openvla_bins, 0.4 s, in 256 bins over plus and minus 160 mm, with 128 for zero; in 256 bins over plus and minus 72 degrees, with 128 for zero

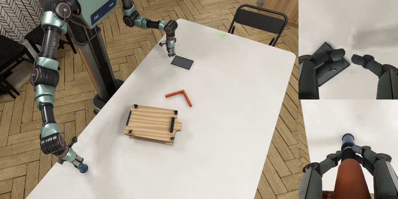R -366 306 974, 7 56 83, 93 26 -26, 18, tips 0 -19 145, 12 15 146, -12 18 146. L 153 -341 1475, 5 55 83, -31 -79 54, 11, tips 0 14 130, 12 -14 131, -12 -14 131. Base. Camera 1088, -5 -56 -83

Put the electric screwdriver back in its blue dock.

128 131 133 128 128 128 7 128 128 128 128 128 128 128 128 128 128 128 128 128 128 128 22 128 128 128 128 128 128 128 128 128 128 128 128
